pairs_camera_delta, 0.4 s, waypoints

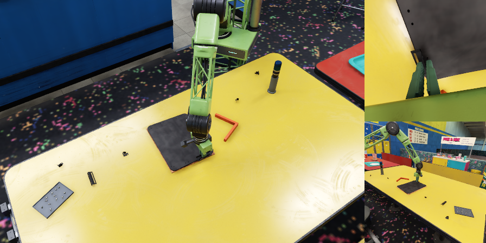R 99 158 1480, 12 63 76, -48 -63 60, 8. Base. Camera 1971, -3 -68 -73

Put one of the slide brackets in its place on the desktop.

position x=+0 y=-7 z=-8 grip=+1 | base forward=+0 left=+0 turn_left=+0.0
